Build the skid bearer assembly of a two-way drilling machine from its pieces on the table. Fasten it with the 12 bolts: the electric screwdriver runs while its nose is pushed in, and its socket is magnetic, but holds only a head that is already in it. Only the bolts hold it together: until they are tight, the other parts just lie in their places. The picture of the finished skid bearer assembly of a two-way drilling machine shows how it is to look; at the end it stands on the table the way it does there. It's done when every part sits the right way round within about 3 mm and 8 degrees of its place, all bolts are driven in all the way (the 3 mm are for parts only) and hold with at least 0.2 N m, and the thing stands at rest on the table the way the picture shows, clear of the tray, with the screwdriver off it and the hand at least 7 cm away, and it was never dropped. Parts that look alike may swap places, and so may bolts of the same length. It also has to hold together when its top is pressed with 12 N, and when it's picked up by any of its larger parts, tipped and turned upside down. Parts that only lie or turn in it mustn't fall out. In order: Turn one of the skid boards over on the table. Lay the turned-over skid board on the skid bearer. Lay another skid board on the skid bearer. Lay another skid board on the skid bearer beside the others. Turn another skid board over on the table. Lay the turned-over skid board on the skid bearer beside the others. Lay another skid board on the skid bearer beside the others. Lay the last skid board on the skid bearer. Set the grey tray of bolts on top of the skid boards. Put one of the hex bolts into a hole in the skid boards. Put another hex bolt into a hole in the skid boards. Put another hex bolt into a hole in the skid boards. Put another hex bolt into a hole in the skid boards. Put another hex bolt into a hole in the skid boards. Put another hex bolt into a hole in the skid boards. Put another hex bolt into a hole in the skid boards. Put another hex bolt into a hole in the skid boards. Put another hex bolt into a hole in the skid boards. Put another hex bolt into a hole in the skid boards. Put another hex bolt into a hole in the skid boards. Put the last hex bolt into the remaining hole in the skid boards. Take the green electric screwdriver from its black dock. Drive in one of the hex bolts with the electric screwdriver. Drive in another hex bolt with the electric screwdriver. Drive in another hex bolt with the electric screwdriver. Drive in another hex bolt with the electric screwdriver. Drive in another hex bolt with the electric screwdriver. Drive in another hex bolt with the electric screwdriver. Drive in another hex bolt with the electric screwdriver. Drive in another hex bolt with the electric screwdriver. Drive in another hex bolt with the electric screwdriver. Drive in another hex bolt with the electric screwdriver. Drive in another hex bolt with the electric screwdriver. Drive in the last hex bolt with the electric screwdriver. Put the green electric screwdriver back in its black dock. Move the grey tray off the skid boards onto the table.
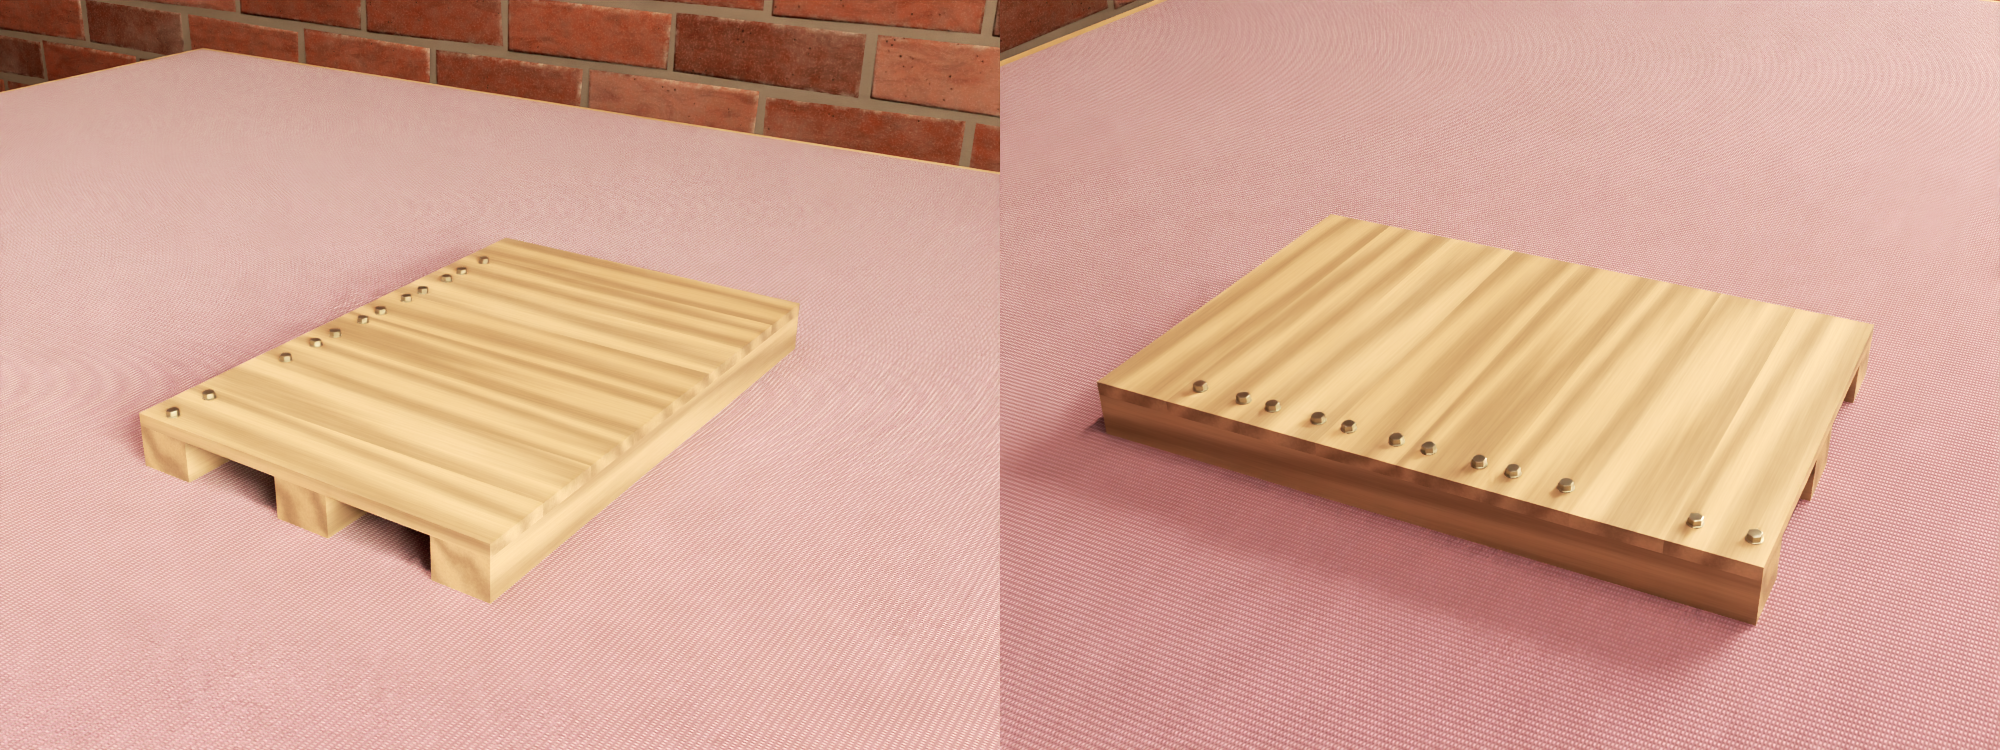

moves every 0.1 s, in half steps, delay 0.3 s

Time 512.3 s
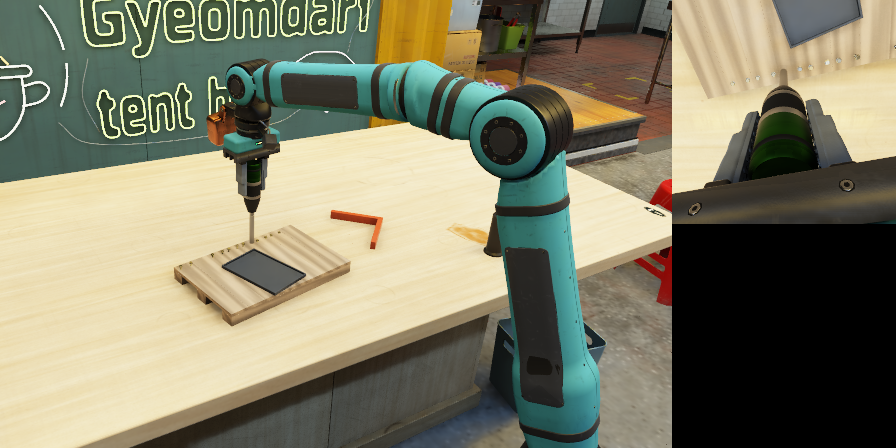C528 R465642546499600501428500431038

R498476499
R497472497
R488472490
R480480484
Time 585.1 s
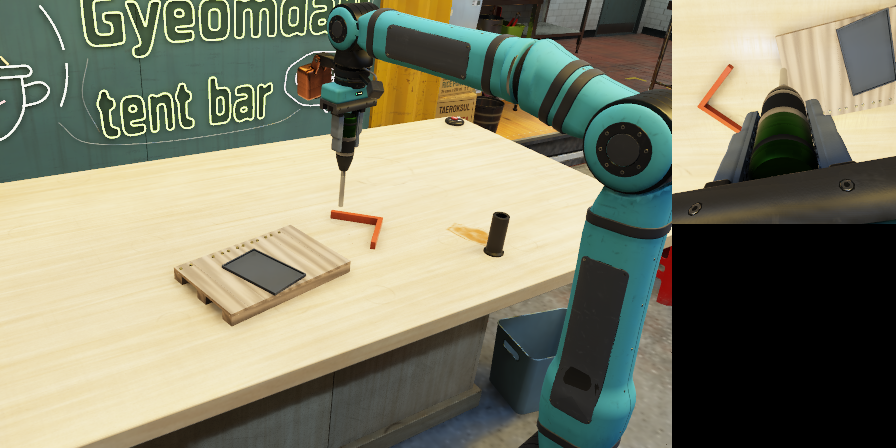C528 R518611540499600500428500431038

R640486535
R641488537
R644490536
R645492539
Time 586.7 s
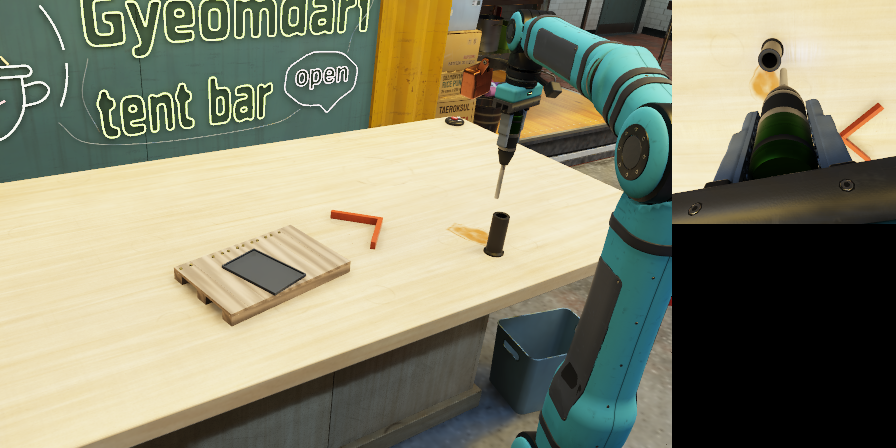C528 R603615564499600501428500431038

R501546498
R500554500
R500560500
R501560498
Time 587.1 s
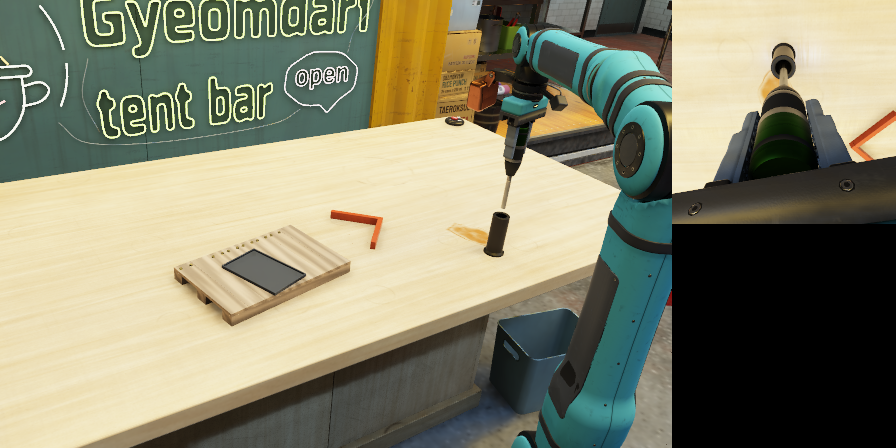C528 R606621565500600501428500431038

R500558494
R502556494
R502554494
R501550496
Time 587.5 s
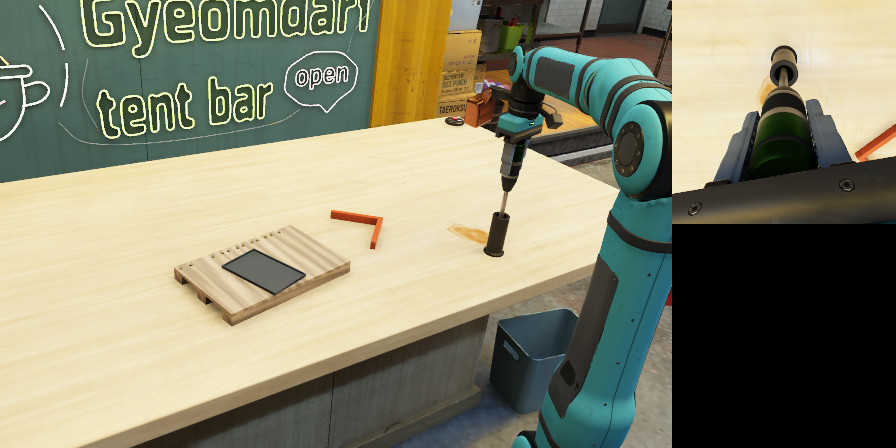C528 R606632565500600501428500431038

R501544498
R501536496
R501526496
R500518494
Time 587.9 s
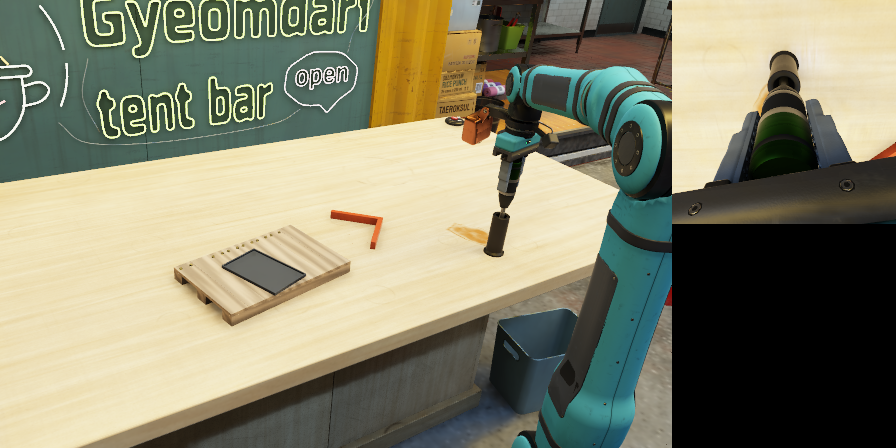C528 R606641565500600501428500431038

R499510496
R499506498
hold
hold
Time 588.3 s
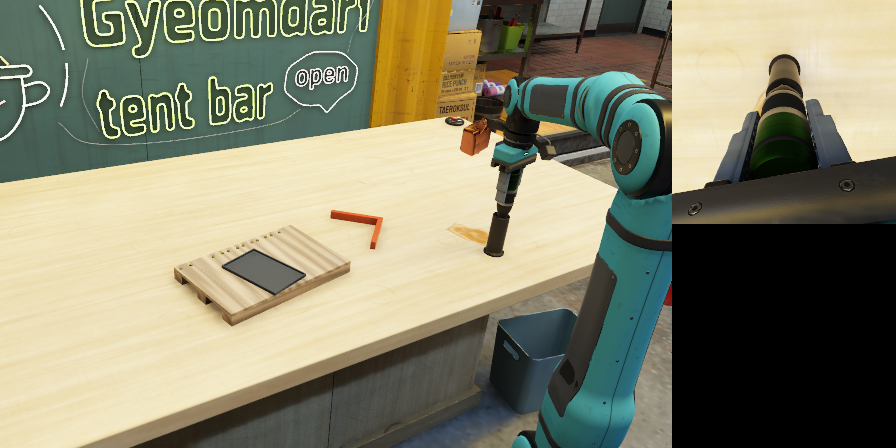C528 R606646565500600501428501431038

hold
hold
hold
hold
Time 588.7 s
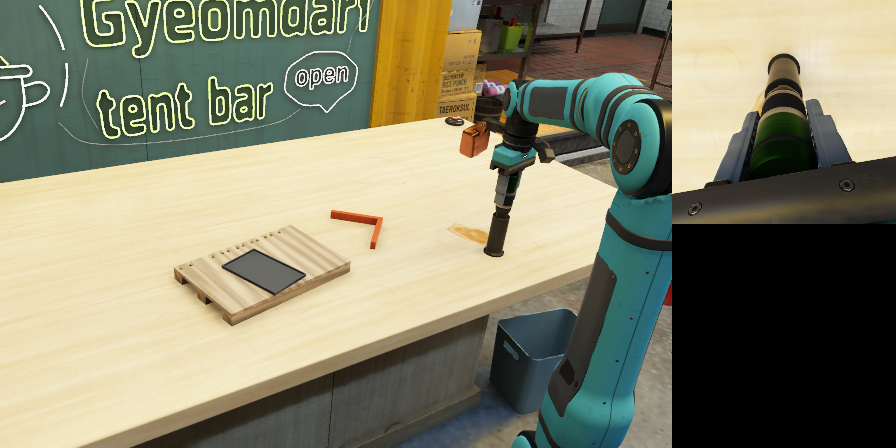C528 R606647565500600501428501431038

hold
R501500496500500500522
hold
hold
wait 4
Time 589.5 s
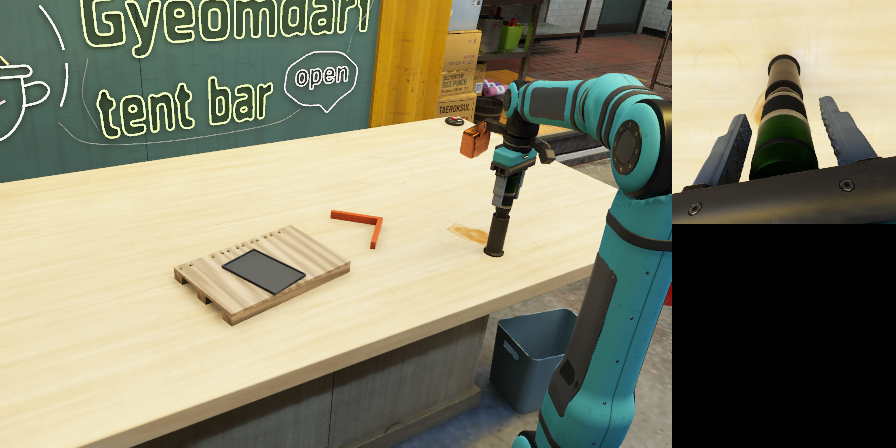C528 R606648565499600501428500431060

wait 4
R501494498
R501486498
R499472498
R497454495
R495434494
R495418496
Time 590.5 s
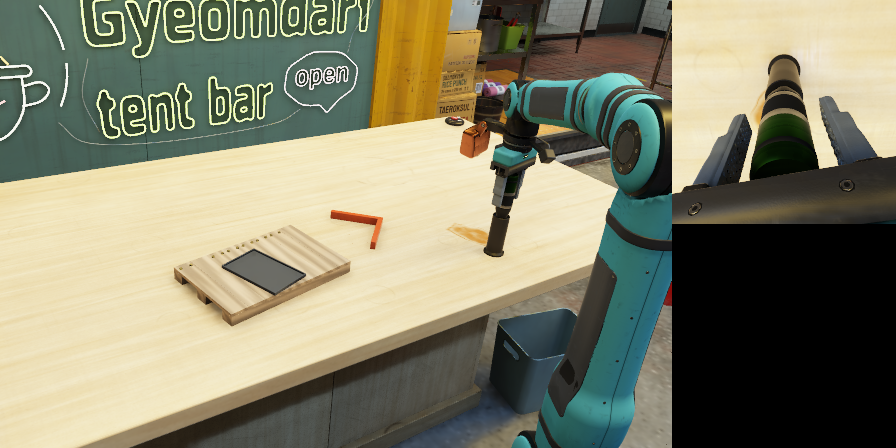C528 R606647565500600501428500431060

R497408495
R501408488
R502414478
R501424467
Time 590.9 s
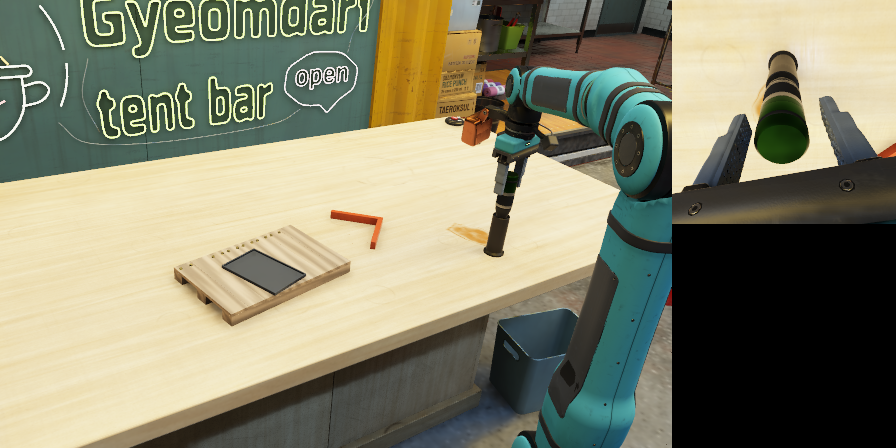C528 R606636564500600501428501431060

R500440465
R501458467
R501474475
hold
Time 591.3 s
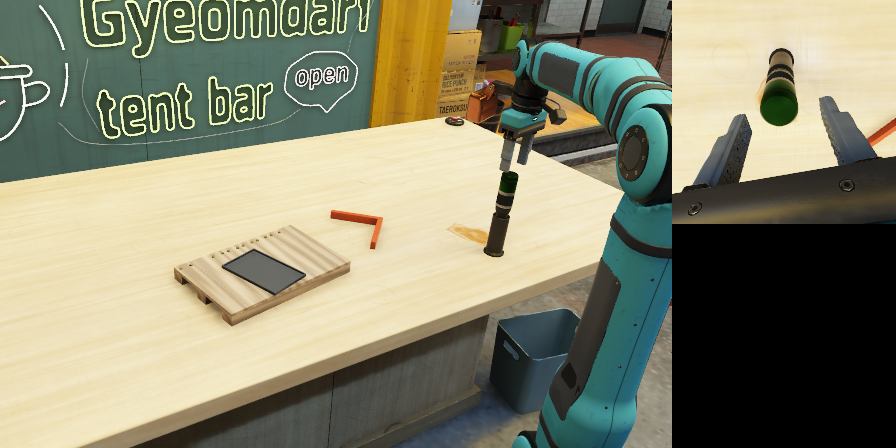C528 R606623561499600501428501431060

hold
hold
hold
hold
